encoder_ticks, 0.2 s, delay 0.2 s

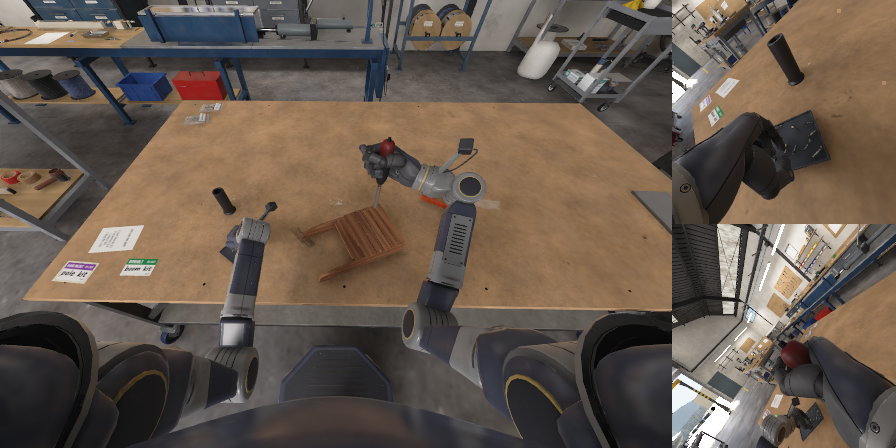R joints -5 26 20 93 81 -82 26, 500 -48 374, -23 97 4, 97 23 6, 0, tips 35 65 102, 20 38 68, 5 37 68, -9 32 65, -21 30 62. L joints -2 11 2 86 -32 -76 69, 497 294 20, 10 -4 -99, -44 -90 -1, 1, tips 18 -35 107, 18 -58 107, 7 -43 74, -10 -41 66, -22 -40 59. Torso joints 608. Base. Head 0 55. Camera 106 0 699, 57 0 -82, 0 -100 0
1993,2339,2271,3111,2968,1110,2342,0,35,65,102,20,38,68,5,37,68,-9,32,65,-21,30,62,2027,2170,2067,3024,1683,1187,2828,1,18,-35,107,18,-58,107,7,-43,74,-10,-41,66,-22,-40,59,608,0,0,2048,2047,2673

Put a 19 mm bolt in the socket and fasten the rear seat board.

1994,2341,2270,3112,2966,1108,2343,0,33,73,97,21,46,55,6,43,55,-10,41,53,-21,39,48,2016,2188,2065,3007,1667,1158,2873,1,18,-36,106,19,-58,107,7,-44,75,-10,-41,66,-22,-40,59,609,0,0,2048,2047,2673
